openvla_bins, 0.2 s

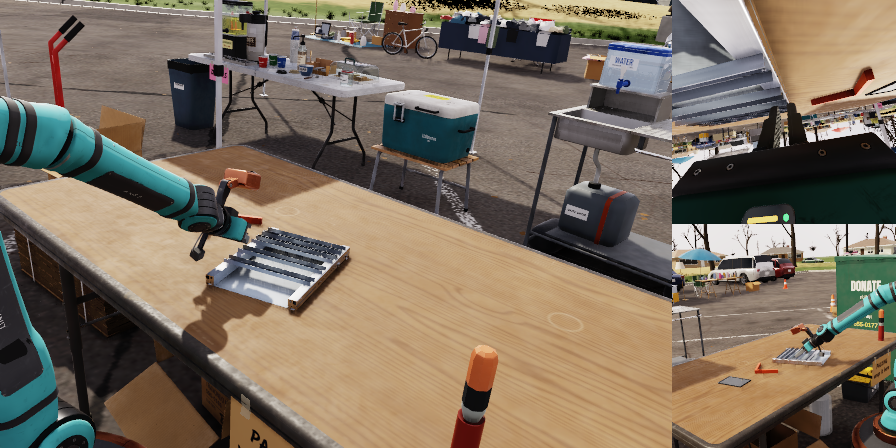R -234 34 1377, 27 30 92, -92 -21 33, 11. Base. Camera 659, 8 -91 -40

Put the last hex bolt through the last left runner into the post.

128 113 123 128 129 128 26 128 128 128
